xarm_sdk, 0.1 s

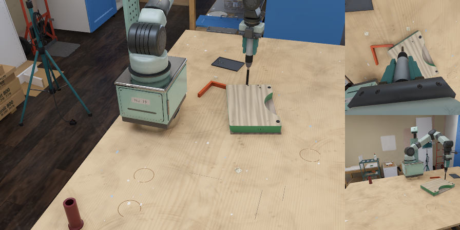R 327 289 982, 0 0 -100, 99 -10 0, 32. Camera 557 -1236 1749, -30 76 -58, 94 34 -5
arm.set_servo_cartesian([327.0, 289.0, 982.4, 180.0, 0.1, 84.1])
arm.set_gripper_position(291)

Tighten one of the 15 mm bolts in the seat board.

arm.set_servo_cartesian([327.0, 289.0, 983.4, 180.0, 0.2, 84.1])
arm.set_gripper_position(1)
